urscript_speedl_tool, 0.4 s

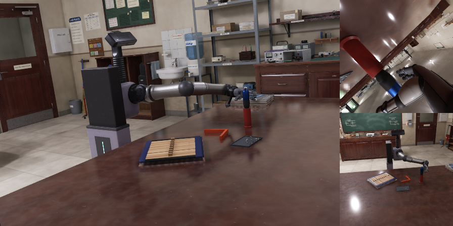R 372 373 1945, -14 11 -98, 99 2 -14, 81, tips 12 -10 103, 17 89 104, 4 90 105, -11 90 102. Base. Camera 526, -2 20 98, 99 11 0

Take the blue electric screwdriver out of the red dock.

speedl(in_tool([-0.004, -0.004, 0.084, 0.05, 0.00, 0.01]), a=5)
rq_move(0)
set_thumb([0.000, 0.000, 0.000])
set_index([0.000, 0.000, 0.000])
set_middle([0.000, 0.000, 0.000])
set_ring([0.000, 0.000, 0.000])
set_base([0.000, 0.000, 0.000])
